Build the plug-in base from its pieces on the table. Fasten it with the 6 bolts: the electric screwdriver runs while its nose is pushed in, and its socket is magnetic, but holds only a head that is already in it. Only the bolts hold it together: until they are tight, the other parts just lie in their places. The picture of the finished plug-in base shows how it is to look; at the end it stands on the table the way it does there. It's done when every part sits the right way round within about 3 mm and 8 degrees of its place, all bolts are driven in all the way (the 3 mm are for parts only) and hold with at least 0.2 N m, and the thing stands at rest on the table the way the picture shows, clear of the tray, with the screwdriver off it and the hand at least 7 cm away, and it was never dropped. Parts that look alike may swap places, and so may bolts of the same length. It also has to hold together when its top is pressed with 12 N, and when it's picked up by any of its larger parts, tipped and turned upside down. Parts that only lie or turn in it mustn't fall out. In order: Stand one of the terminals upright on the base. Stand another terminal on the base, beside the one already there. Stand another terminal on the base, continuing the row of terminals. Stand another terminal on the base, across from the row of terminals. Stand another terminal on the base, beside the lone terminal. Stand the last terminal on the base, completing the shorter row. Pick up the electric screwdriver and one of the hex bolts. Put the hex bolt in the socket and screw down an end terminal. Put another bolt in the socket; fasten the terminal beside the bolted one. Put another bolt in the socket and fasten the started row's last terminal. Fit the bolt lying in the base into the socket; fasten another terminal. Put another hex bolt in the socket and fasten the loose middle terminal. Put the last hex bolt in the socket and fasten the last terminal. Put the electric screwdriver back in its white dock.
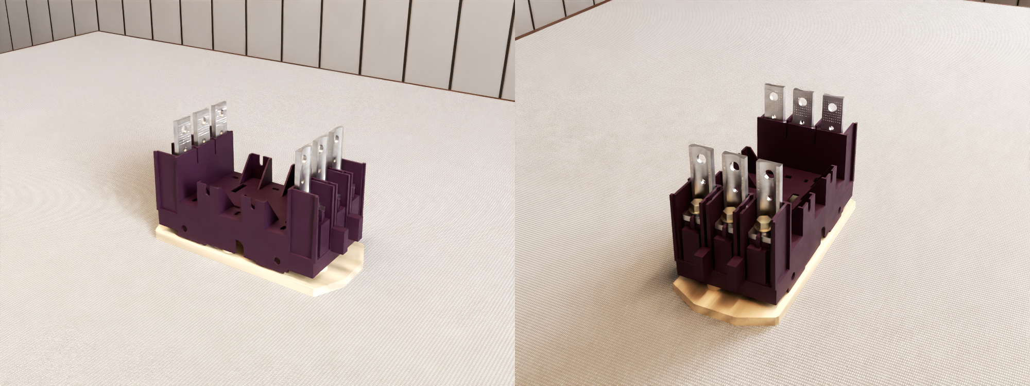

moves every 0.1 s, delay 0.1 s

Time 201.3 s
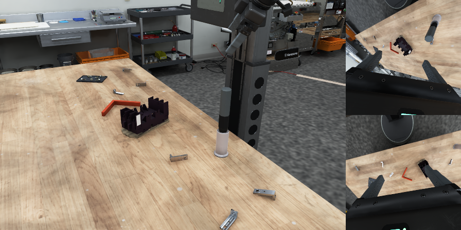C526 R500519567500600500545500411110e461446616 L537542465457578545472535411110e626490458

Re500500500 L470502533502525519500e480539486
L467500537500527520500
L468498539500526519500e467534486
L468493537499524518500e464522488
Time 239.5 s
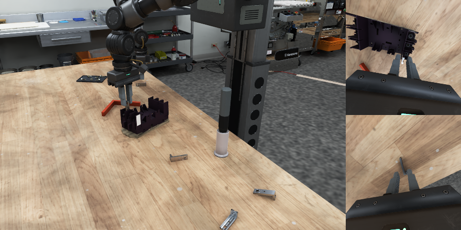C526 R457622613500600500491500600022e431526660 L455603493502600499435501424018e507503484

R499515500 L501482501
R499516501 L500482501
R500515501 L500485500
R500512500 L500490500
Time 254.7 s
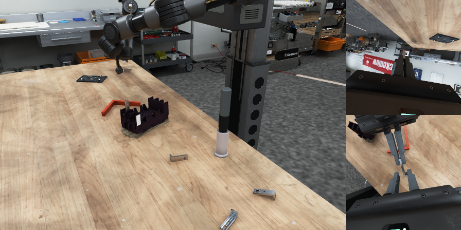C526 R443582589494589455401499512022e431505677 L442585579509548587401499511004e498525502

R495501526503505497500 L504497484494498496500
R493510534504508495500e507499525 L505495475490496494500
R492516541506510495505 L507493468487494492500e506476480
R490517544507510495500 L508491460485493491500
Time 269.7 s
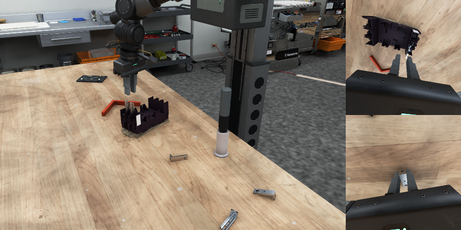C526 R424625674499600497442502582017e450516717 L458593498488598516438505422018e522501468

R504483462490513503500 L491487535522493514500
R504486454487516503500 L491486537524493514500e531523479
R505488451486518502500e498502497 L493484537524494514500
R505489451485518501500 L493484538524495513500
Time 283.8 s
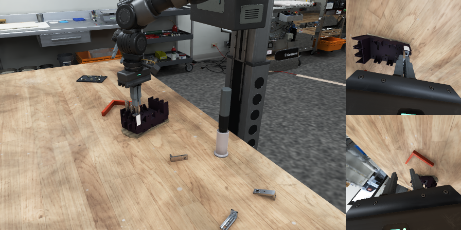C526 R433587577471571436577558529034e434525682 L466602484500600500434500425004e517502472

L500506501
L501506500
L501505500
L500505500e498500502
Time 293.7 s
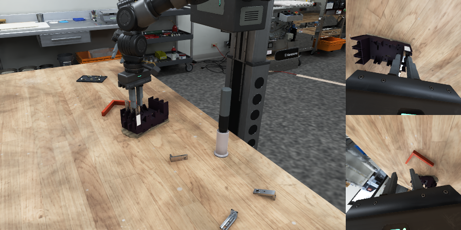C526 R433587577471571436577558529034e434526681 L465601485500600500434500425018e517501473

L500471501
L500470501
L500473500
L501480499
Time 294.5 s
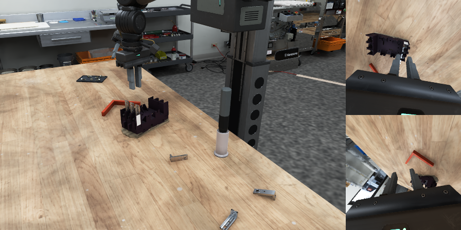C526 R433587577471571436577558529034e434526681 L465585485500600500434500425018e520491472

R500500500 L500500501
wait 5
R500500501 L499500500 B500500497
R500500503500501500500 L497500502500501500500 B500500492
R498500508500502500500 L493500507500502500500 B500500484
R497500514500503500500 L489499511500503500500 B500500477
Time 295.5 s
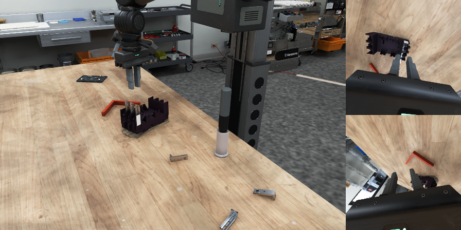C526 R433587579469571436577558527034e436526686 L463586487500600500432500426018e515491474

R497500517500503500500 L487499514500503500500 B500500470
R498500516500503500500 L487499514499503500500 B500500464
R498500515500503500500 L488500513499503500500 B500500457
R499500515500503500500 L489500513500503500500 B500500451
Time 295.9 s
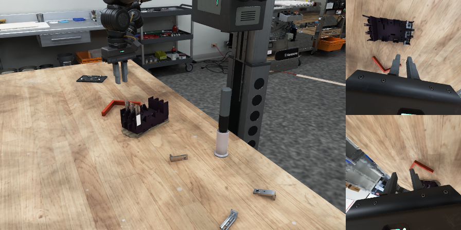C526 R430587599461571442580558516034e448525705 L446585504501600499423500437018e497492487

R500500515500503500500 L490500513500503500500 B500500445
R501500514500503500500 L492499513500503500500e492497513 B500500441
R501500513 L493499513 B500500435
R502500511500502500500 L494499512500502501500 B500500431
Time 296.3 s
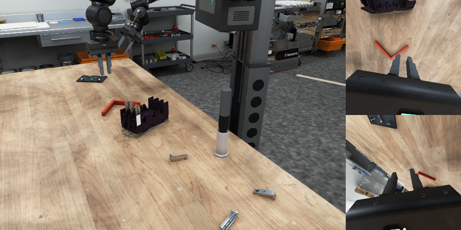C526 R432587629449571452582557498034e471525730 L427585532501600499411500455018e473491508

R503500511499502500500 L495501511500503501500 B500500427
R503499509500502500500 L496499509 B500500426
R504500507500502500500 L498500508500502500500 B500500421
R503500506 L499499508 B500500419
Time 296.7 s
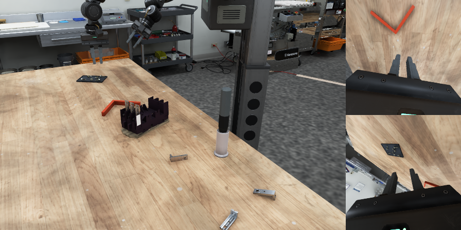C526 R442587663439571466579557478034e505524751 L412585570500600500402500479018e452492536

R503500506500501500500 L499500507500501500500 B500500418
R502499504 L500499505 B500500418
R502499501 L500500502 B500500418
L500499500 B500500419
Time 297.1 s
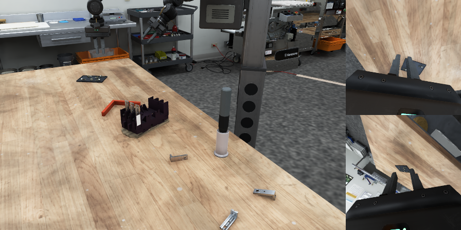C526 R461587695432571483570557457034e545524763 L408585614500600499400500506018e439492570

B500500419
B500500420
R499500499 L500500498 B500500423
R497500498 L499500495 B500500426
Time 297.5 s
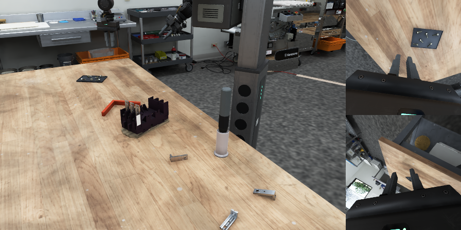C526 R486587719430571500557557441034e584524764 L415585653500600499405500530018e433492603

R495499497 L498500493500499500500 B500500428
R495499496500499500500 L497499493 B500500431
R494500496500498500500 L497499493500498500500 B500500435
R493500496500498500500 L497500491500498500500 B500500441
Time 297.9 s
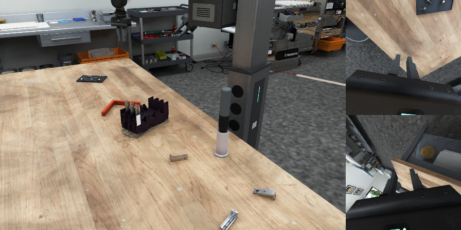C526 R510587733431571515544557431034e614525758 L427585683500600499413500549018e434492629

R490500495500498500500 L495500489500498500500 B500500448
R488499494501497500500 L492500487500498500500 B500500453
R487499494501497500500e487499503 L491500487500497500500 B500500458
R488500495500498500500 L491500487500497500500 B500500464
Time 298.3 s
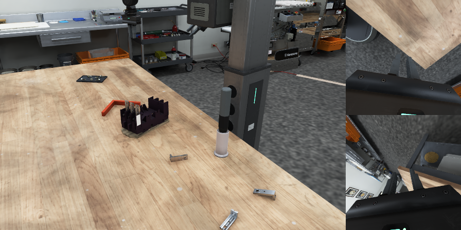C526 R526587739433571524535558426034e631525750 L438585700499600499419500559018e435492645

R487500496500497500500 L491500487500497500500 B500500471
R486499496500497500500 L490500486500497500500e490496487 B500500478
R485499495500497500500 L489500485500497500500 B500500485
R484500495500497500500 L488500485500497499500 B500500493
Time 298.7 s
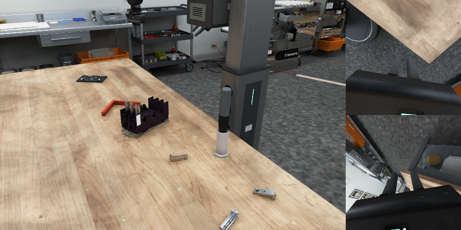C526 R532587741434571526532558425034e636525747 L442585705499600499422500562018e433491649

R484500495500497500500 L488500485500497499500 B497500498
R487500495500497500500 L490500487500497500500 B488500500
R492499496500498500500 L494499490 B475500500
R498498496 L500497492 B463500501
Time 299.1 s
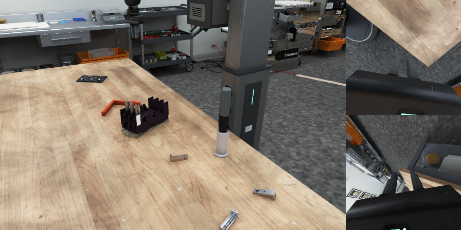C526 R528588737434571524535557426034e634526743 L439586698500600499420501559018e433491640

B453500500
B444500500
B440500500
B438500500
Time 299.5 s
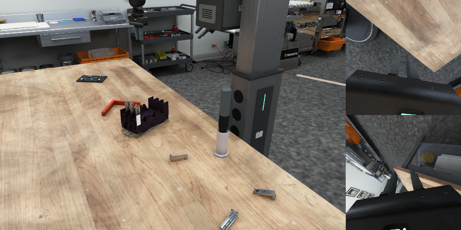C526 R540587718433571524535557426034e646526723 L451585678500600499420500559018e445491620

B440500500
R500500500 B443500500
B451500500
B459500500
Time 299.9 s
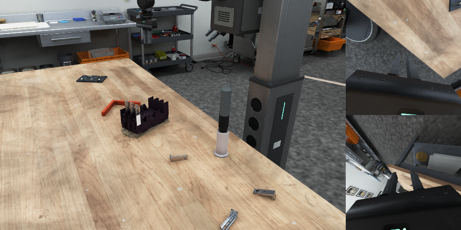C526 R554587695433571524535558426034e659526702 L465585656499600500420500559018e458491599

B471500500
B483500500
B495500501
R496502502500499500500 L497502501500499500500 B500500506
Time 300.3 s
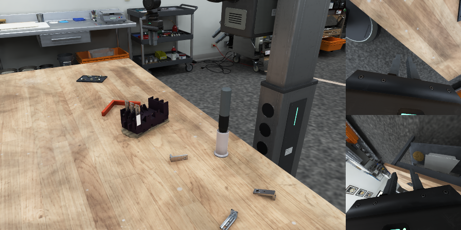C526 R559587686433571524535558426034e663526695 L471585646499600500420500559018e462491592

R493501500500498500500 L494502496500498500500 B501500513
R489500496500497500500 L492500488500498500500 B501500520
R486498492500497500500 L491498483500497500500 B500500527
R485499492500497500500 L490499483500497499500 B500500535
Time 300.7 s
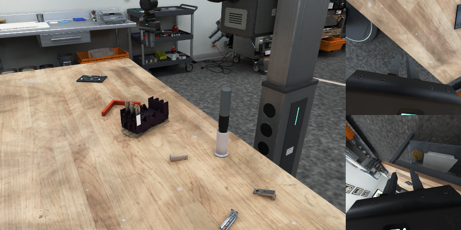C526 R550587684432570519540558429034e652527699 L464585638499600499416500554018e457491580

R485500493500497500500 L491500484500497499500 B500500541
R485500494500497500500e484497501 L492501484500497500500 B500500547
R487500493500497500500 L493500484500497500500 B500500553
R489499492500497500500 L494500484500497500500 B500500559
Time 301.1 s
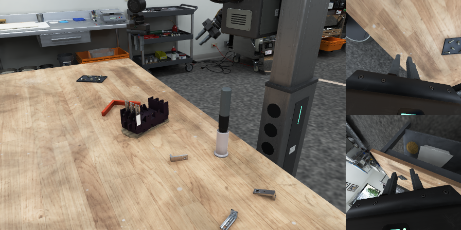C526 R527587672429571506552558437034e625526704 L452586612500600499407500538018e453491552

R490499491500497500500 L495499484500497500500e496497487 B500500564
R490499492 L496500486500497500500 B500500568
R492500493500498500500 L497500488 B500500572
R494500493500498500500 L499500489500498500500 B500500575
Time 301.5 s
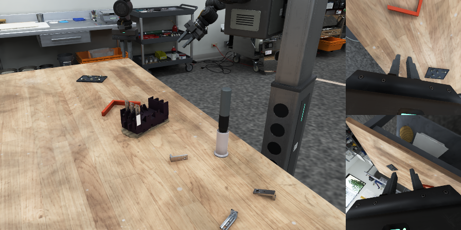C526 R502587651430571489566558451034e589527704 L442585574500600499401500514018e456490516

R495499494501498500500 L500499490 B500500577
R496499494 L501499492500498500500 B500500580
R497500494500499500500 L501500492 B500500582
R498500495 L501500494 B500500583
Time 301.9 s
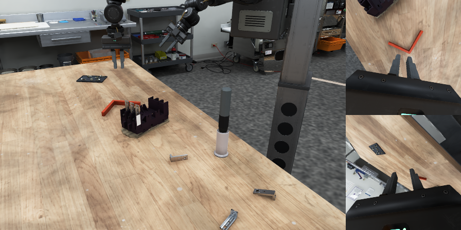C526 R480587622435571472576558471034e551527694 L443585532500600500401500487018e471490478

R499499497500499500500 L501500496 B500500582
B500500582
B500500581
R501500501 L500499501 B500500580
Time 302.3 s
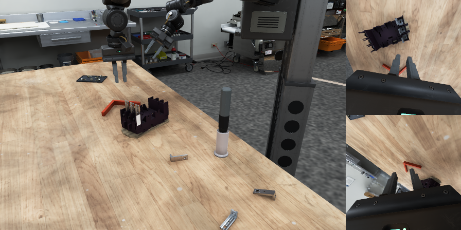C526 R466587588445571455581558492034e517527677 L454586491500600500407500463018e495490447

R501500502500501500500 L499499502 B500500577
R501500504 L498500504 B500500574
R501500506500501500500 L497500506500501500500 B500500572
R501500507500501500500 L496499507 B500500567
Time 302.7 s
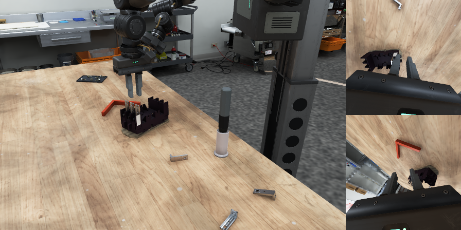C526 R462587556457571444581558510034e491527655 L472586459501600500419500442018e521491427

R501500509500502500500 L495499508499502500500 B500500563
R500499510500502500500 L494500509499502500500 B500500558
R499499511500502500500 L492500510500502500500 B500500552
R498500512500503500500 L490500510500502500500 B500500546
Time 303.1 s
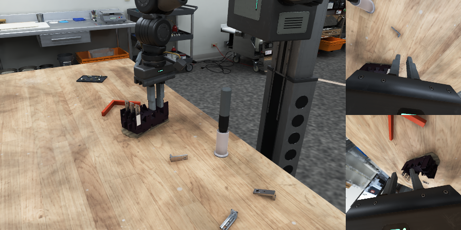C526 R464587534466571438578557523034e476527637 L490586440501600499429500430018e542491417

R498500514500503500500 L489499511500503500500 B500500540
R498500514500503500500 L489499512500503500500 B500500534
R497500515500503500500 L488500512500503500500 B500500526
R497500515500503500500 L487500512500503500500e487498512 B500500519
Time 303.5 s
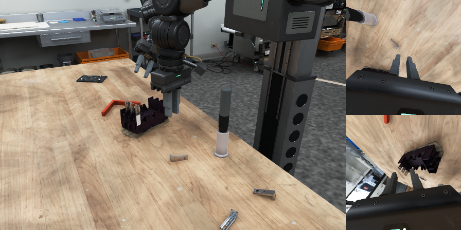C526 R466587523471571436577557529034e469527628 L499585432501600500435500424018e552491415

R496500516499503500500 L486500512500503500500 B500500512
R496500516499503500500 L486499512500503501500
R496500515500503500500 L486499512500503501500
R498500512e502495509 L489500510500503500500
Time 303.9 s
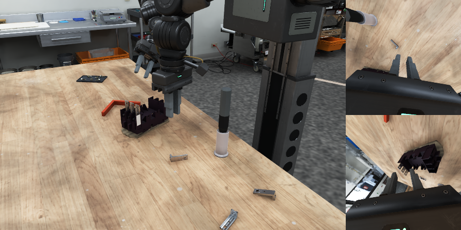C526 R466587526470571436577558528034e469527632 L497585433500600500433500425018e550491419

R499500507500502500500 L494500506
R499500504 L497500502
R500500501
hold
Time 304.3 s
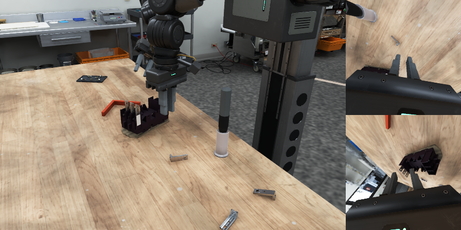C526 R465587529468571437578558526034e469526634 L494585436501600500432500427018e548491421

hold
hold
hold
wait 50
L502502497500502500500
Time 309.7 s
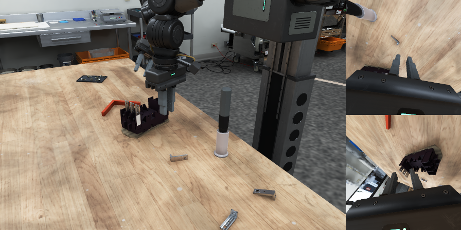C526 R465587529469571437578558526034e469526634 L494585436500600500432500427018e548491421

L505504494500505500505
L510507488500510500500
L515509482500515500500
L520513474500520500500
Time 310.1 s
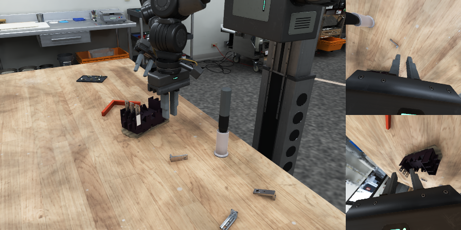C526 R465587529469571437578558526034e469526634 L497588431501600500422500437018e551492418

L523517469500524500507
L526519465500527500500
L526519463500529500503e526514480
L527519462500530500500
